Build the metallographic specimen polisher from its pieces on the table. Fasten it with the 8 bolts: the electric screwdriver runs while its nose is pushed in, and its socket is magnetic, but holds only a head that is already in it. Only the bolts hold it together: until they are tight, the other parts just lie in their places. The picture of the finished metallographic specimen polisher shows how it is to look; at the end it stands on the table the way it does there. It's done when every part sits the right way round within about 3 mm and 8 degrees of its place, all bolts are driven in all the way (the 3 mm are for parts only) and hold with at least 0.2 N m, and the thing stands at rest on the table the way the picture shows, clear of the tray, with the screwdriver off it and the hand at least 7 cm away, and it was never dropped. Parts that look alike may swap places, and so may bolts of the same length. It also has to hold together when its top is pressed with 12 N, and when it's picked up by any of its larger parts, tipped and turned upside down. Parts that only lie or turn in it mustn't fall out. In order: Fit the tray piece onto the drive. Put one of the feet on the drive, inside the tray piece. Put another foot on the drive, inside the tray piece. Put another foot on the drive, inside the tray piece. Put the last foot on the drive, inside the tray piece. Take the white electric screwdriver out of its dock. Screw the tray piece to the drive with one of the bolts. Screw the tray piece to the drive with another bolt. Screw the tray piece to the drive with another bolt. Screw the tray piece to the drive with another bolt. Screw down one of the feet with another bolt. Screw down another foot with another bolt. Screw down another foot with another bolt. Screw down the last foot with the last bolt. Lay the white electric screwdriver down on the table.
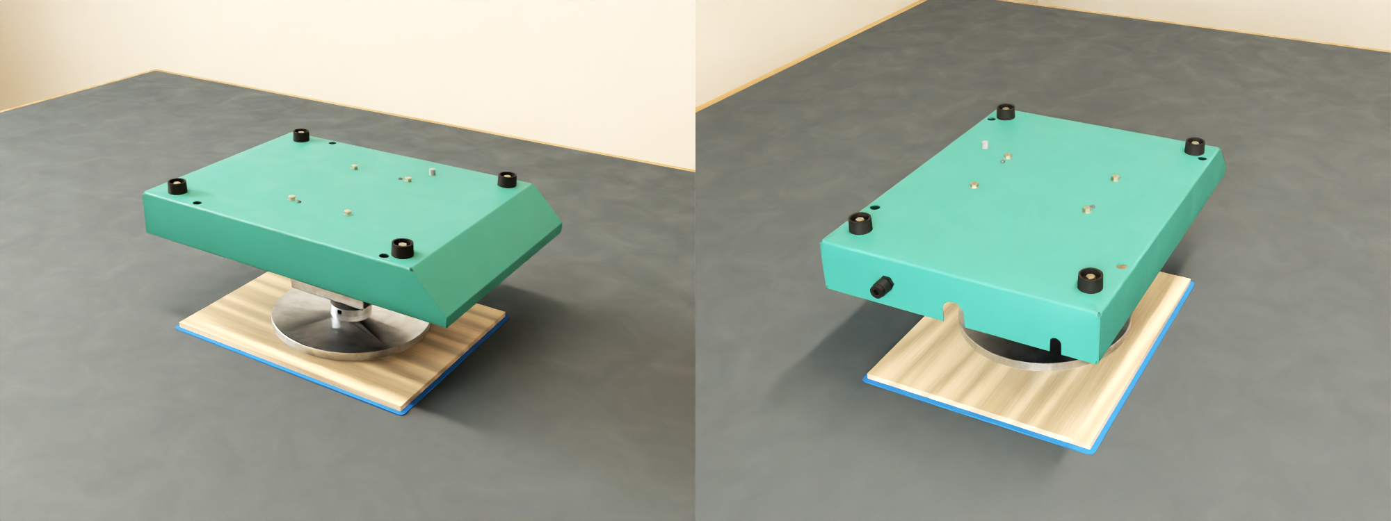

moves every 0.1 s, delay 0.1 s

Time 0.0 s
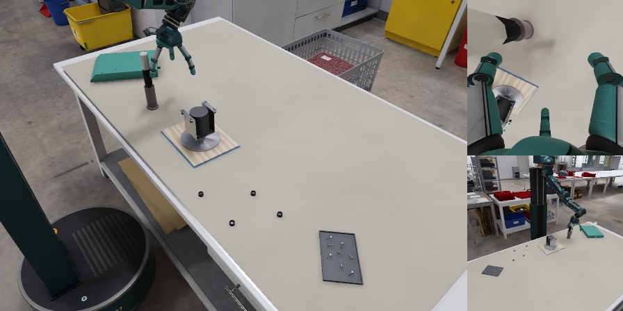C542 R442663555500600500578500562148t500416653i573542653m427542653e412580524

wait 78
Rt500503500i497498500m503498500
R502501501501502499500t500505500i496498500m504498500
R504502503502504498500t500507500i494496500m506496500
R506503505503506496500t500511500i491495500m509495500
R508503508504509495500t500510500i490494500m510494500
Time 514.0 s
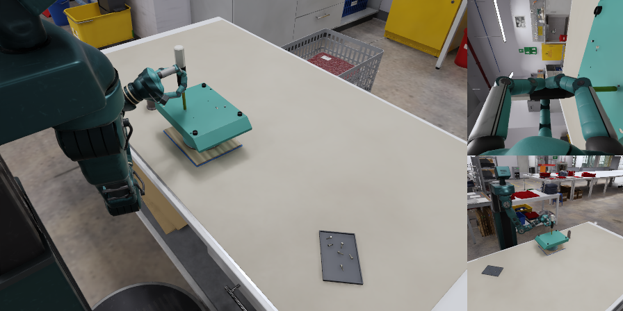C542 R462637494578505562465586536015t500493642i506504644m472516653e428678408

hold
hold
hold
R500504501
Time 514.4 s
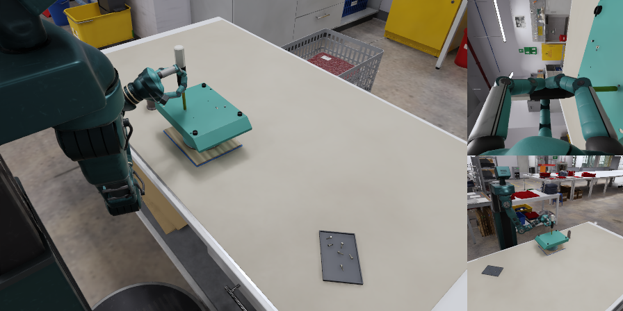C542 R462637494578505562465586536015t500493642i506504644m472516653e428678408

hold
R500505501
hold
hold
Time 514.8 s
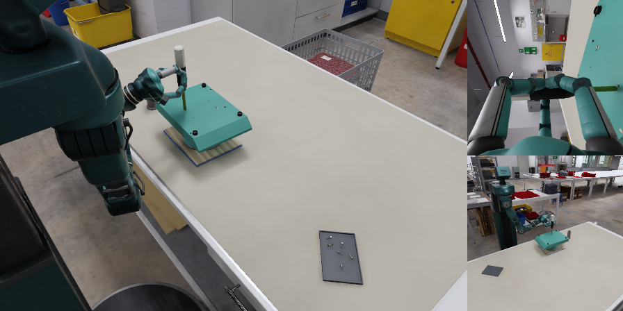C542 R462638494578505562465586536015t500493642i506504644m472516653e428678408

hold
hold
hold
hold
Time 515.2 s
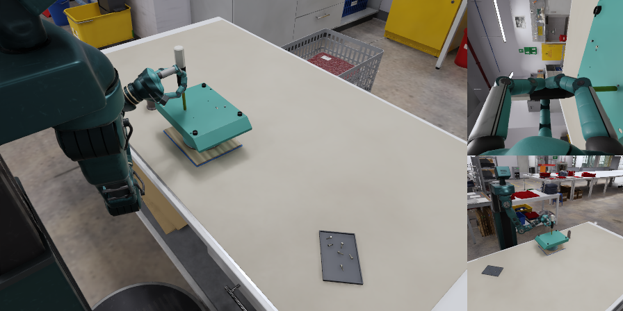C542 R462638494578505562465586536015t500493642i506504644m472516653e428678408

R500504501
Rm542476472
hold
hold
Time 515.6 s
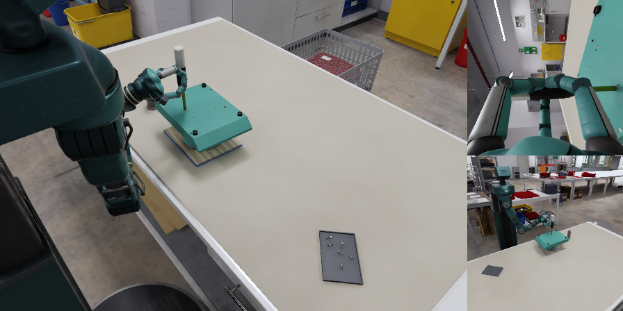C542 R462638494578505562465586536015t500492643i507504644m472516652e428679408

Rt500507496
R500504501
hold
hold
Ri483490486
Rm542476472
Ri484491486
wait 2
Rt500506497i484491487
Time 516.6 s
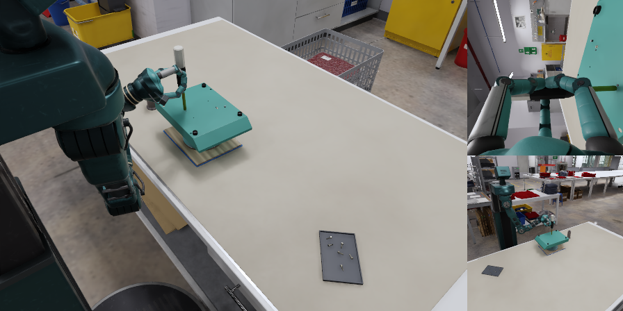C542 R462638494578505562465586536015t500493643i507504644m472516653e428678408

hold
hold
hold
Rm541476473
Ri485491488
Rt500505497m540477474
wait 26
R500502502
R500498502
R501493501
R503488498500501501500
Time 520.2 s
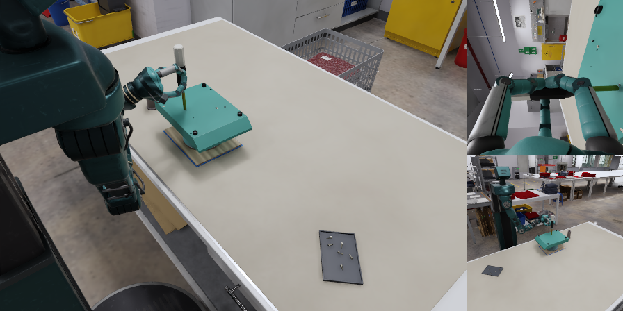C542 R462637494578506562465587536015t500493643i507504644m472516653e427678408

R507482493501502502500
R512481488501504503500
R519484482502506504500
R525488476503508505500
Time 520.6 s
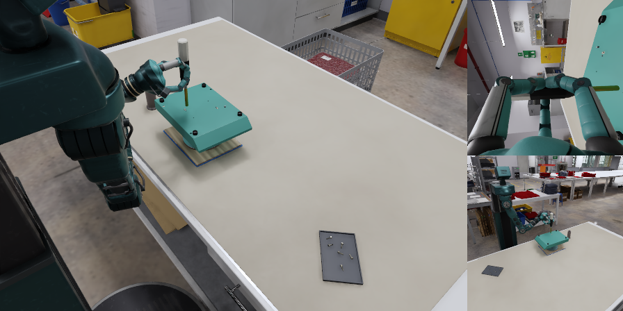C542 R466630491581508559464585538015t500493643i507504644m472516653e427677410

R531494471504510507500
R534499467505511508500
R534501465504511508500
R533501465504511508500
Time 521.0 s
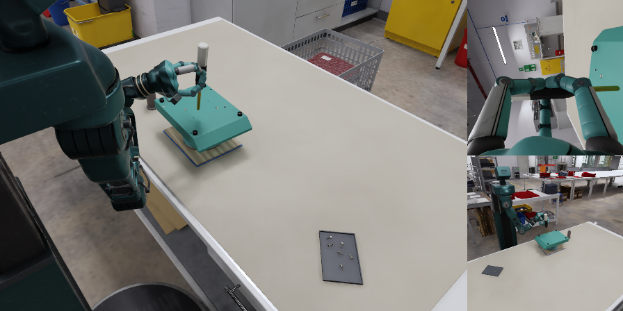C542 R480629477587514547461579548015t500493643i507504644m472516653e431678410

R532502465504511508500
R532503464504512508500
R532503465504512508500
R532503465504511508500
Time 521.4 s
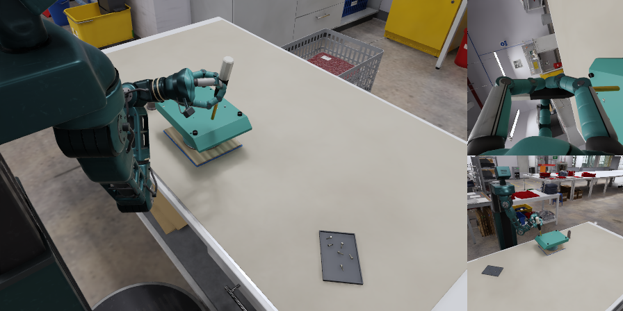C542 R494630462592523533461571559015t500493643i507504644m472516653e435678409

R531505465505511508500
R530507465505512508500
R529509464504512508500
R529509464504511508500
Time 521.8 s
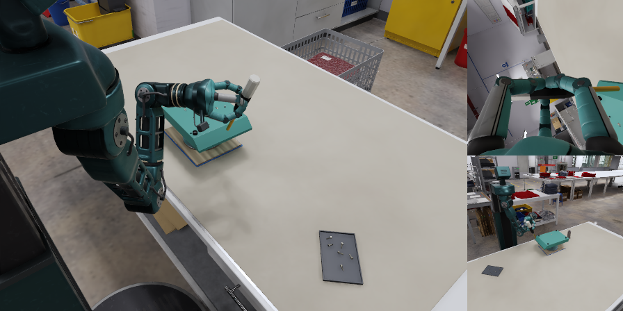C542 R508633446592533519464562570015t500493643i507504644m472516653e441678409

R528511465504511508500
R528512465504512508500
R528513464504511508500
R528513463505511507500
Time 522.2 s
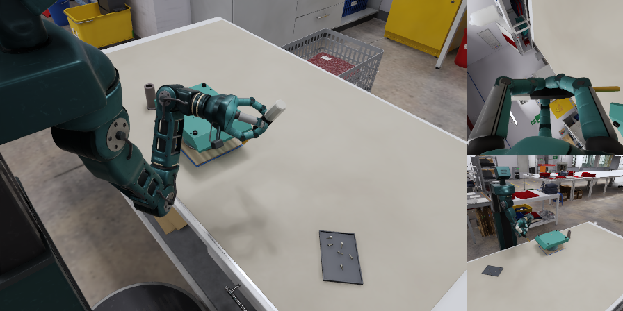C542 R521639430590543506469553579015t500493643i507504644m472516653e448678407

R527514462505511507500
R527514463504511508500
R527516464504511508500
R527517464504511507500
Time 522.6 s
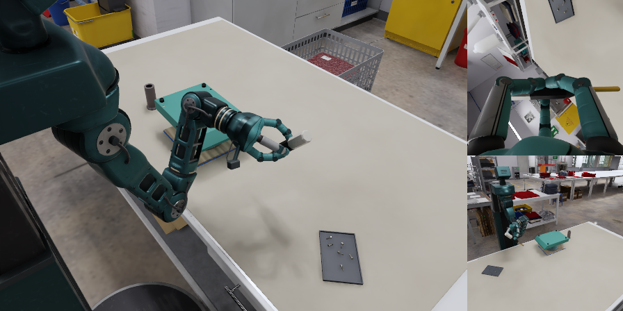C542 R533646413584554495477544587015t500493643i507504644m472516653e456678404

R528517464504512507500
R528516465504512507500
R527517465504511507500
R527519464504510507500
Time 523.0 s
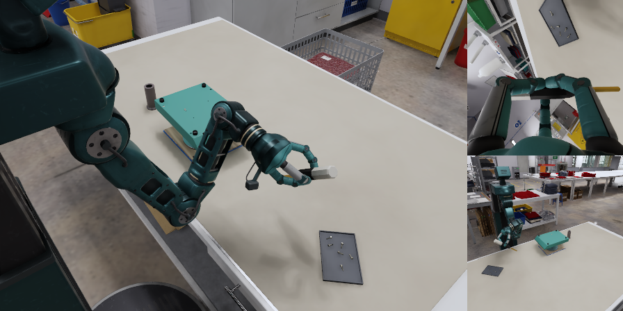C542 R545654397576563485488537592015t500493643i507504644m472516653e465677399

R527518464505510506500m540477474
R527517464505511506500
R528518463504511506500
R527518463504510507500
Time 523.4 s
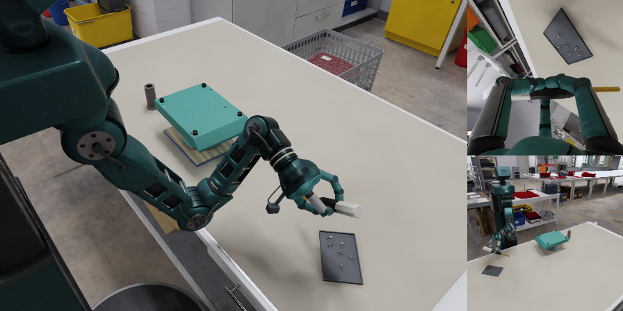C542 R557663381566572478499530596015t500493643i507504644m472516653e474674394

R526517463505510507500
R525517462506510506500
R523518462506510506500
R521519463505509506500
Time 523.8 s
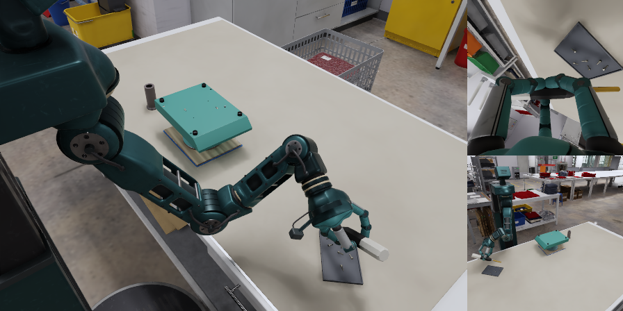C542 R568671364555580475511523597015t500493643i507504644m472516653e485669387

R521519463505509506500
R520518465505509505500
R516517470505508504500
R512517475504506503500
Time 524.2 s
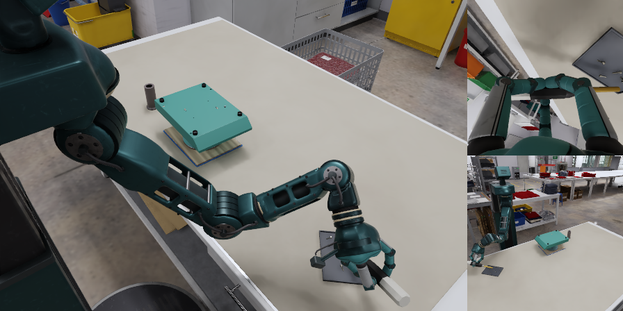C542 R576680348544586475523517596015t500493643i507504644m472516653e494662380

R508514483502504502500
R505511490502502501500
R502508496501501500500
R500505499
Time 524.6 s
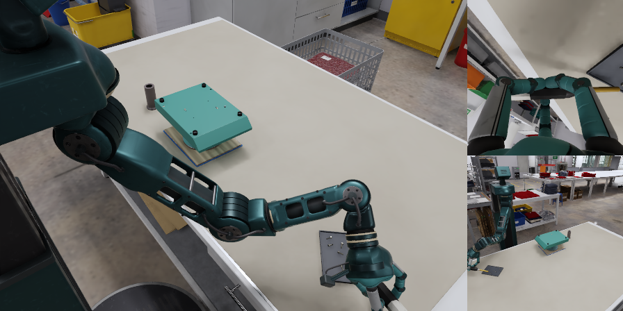C542 R579687342539589476527514595015t500493643i507504644m472516653e498658375

hold
hold
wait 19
R500499502
R499500504
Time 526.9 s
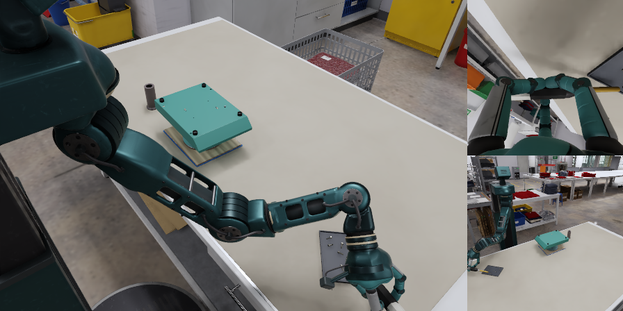C542 R579688342539589476528514595015t500493643i507504644m472516653e498658375

R498501505
R498503504
R499503503
R499503501
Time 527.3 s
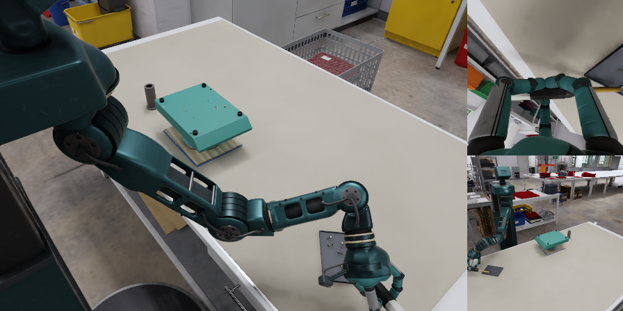C542 R579689343540589476528514595015t500493643i507504644m472516653e498659376

R499501501
R499500502
R500499502
R500499502
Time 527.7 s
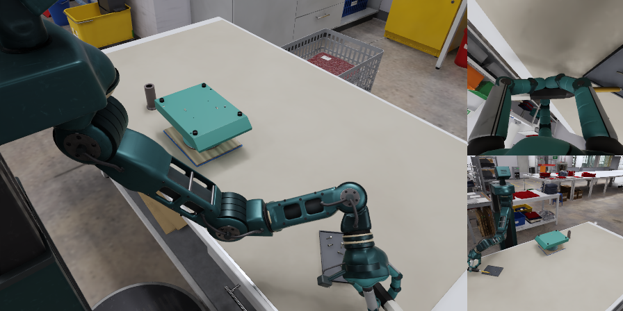C542 R579690344539589476528514595015t500493643i507504644m472516653e497659376

R500499503
R499499504
R499499506
R499499509
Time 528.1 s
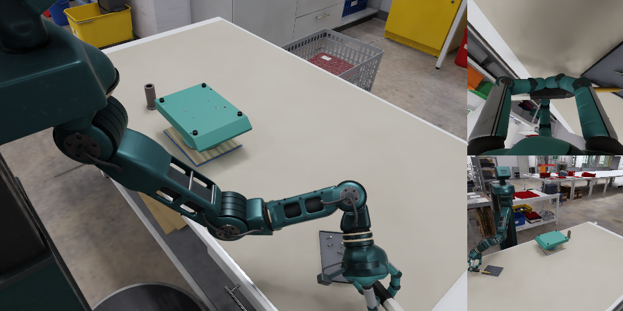C542 R579690345539589476528514595015t500493643i507504644m472516653e497659377

R499499511
R499499513
R499499513
R498499513
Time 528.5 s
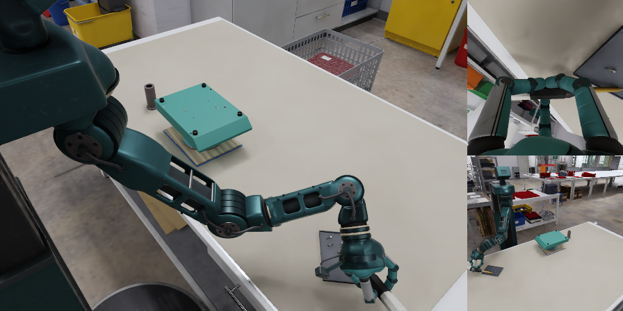C542 R579690350540589476528514595015t500493643i507504644m472516653e497660379

R498499513
R498499513
R499499513
R499499513
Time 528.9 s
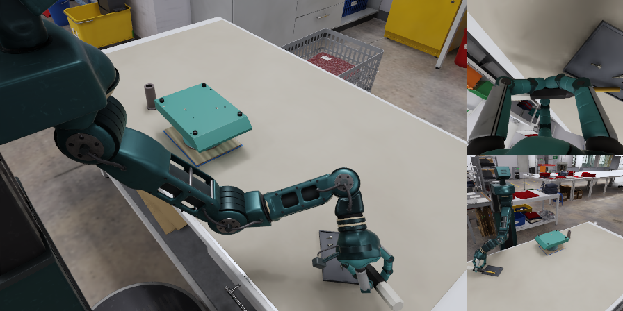C542 R578690355540589476528514595015t500493643i507504644m472516653e497660382

R499499510
R500499508
R500499505
R500499503
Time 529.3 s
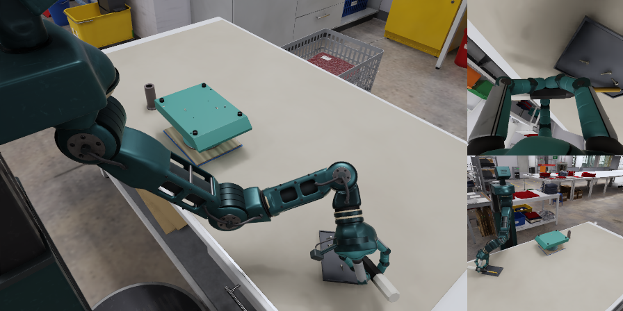C542 R578690360539589476528514595015t500493643i507504644m472516653e497660384

R499499502
R499498502
R499498502
hold
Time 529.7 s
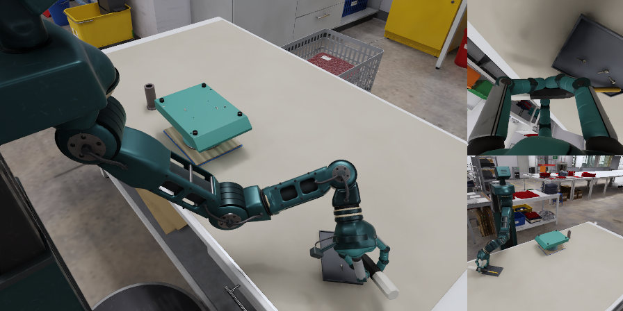C542 R578690361539589476528514595015t500493643i507504644m472516653e497660384

hold
hold
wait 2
R500497500
R500496498
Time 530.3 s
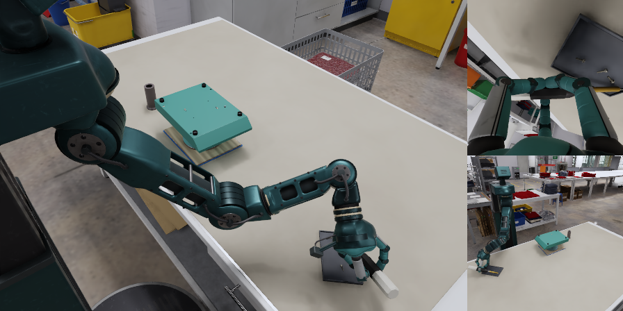C542 R578690361539589476528514595015t500493643i507504644m472516653e497660385

R501494494
R501492490
R501493491
hold
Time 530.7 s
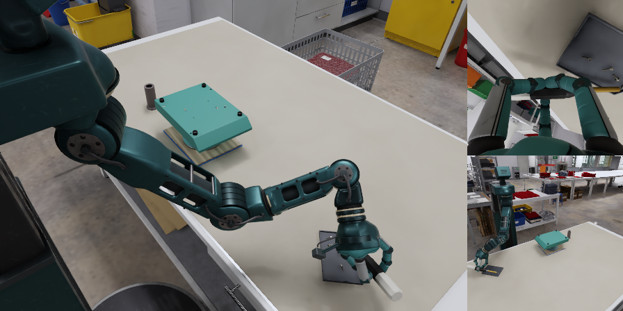C542 R578688358539589476528514595015t500493643i507504644m472516653e497659383

hold
hold
hold
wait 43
R501499500500499500500
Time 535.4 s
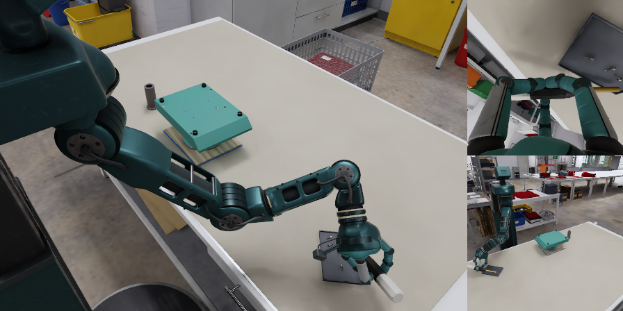C542 R578687358539589476528514595015t500493643i507504644m472516653e498659383

R502499501500498500500
R505499501500495500500
R509499502500492500500
R511499503500490500500
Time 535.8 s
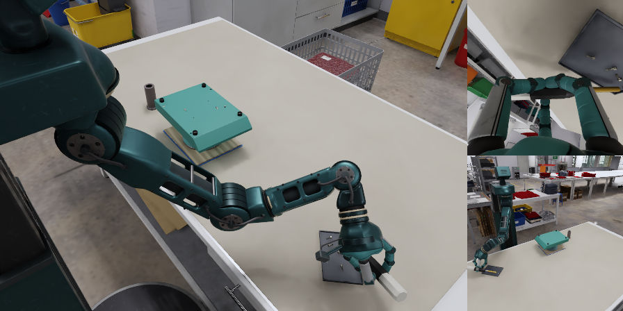C542 R580688358540589478522514596015t500493643i507504644m472516653e498659383

R512499504500489500500
R513498504500488499500
R513498504500488499500
R513498503499488500500
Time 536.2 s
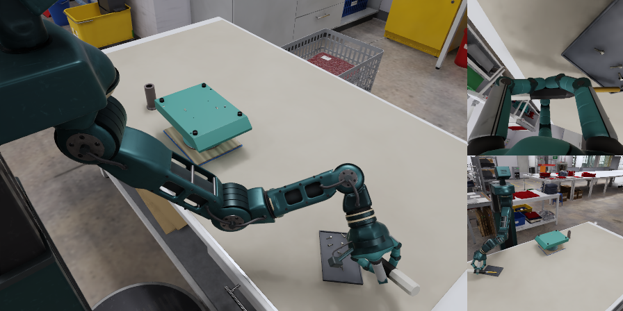C542 R586688360544589485505514599015t500493643i507504644m472516653e499658382

R513498503499489500500
R511498502500491499500
R508499502500493499500
R504499501
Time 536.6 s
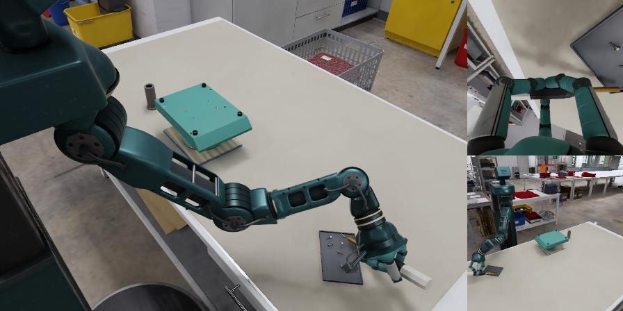C542 R591687361545589491491515598015t500493643i507504644m472516653e500657381

R501498500500498500500
R500498500
hold
hold
hold
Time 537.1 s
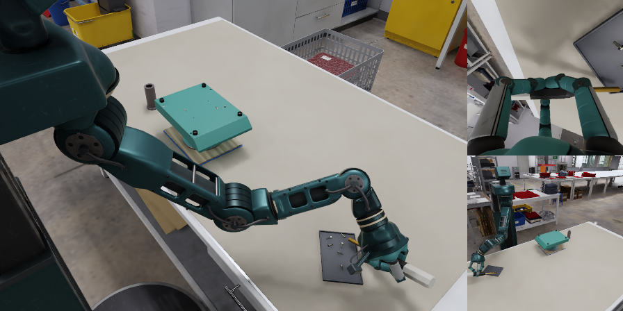C542 R592687362545589492488515598015t500493643i507504644m472516653e500656381

R499499500
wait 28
R499499502
R498500504
R497501505
R496502505
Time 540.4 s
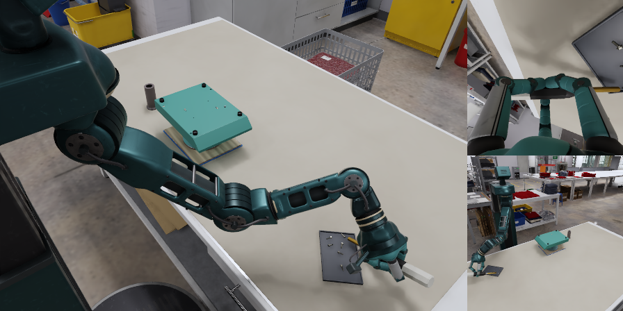C542 R592688362545589492488515598015t500493643i507504644m472516653e500657381

R497503504
R499504502
R500502502
R499500502
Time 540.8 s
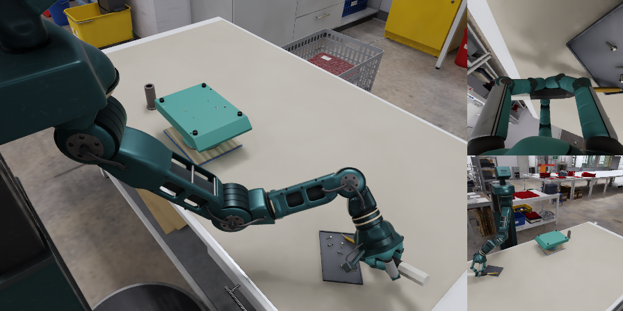C542 R591689364545589492488515598015t500493643i507504644m472516653e499658382

R499499502
R499499502
R499498502
hold
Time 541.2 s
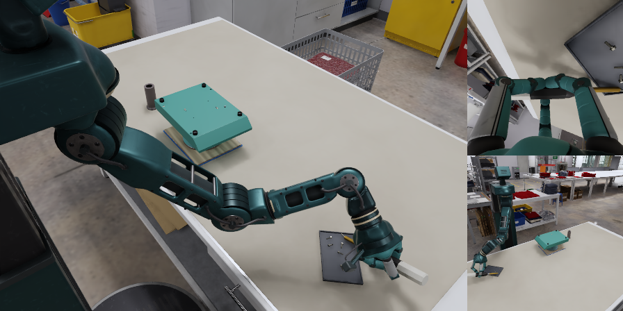C542 R591690365545589492488515598015t500493643i507504644m472516653e499658382

R499499501
R498499502
hold
R499498501
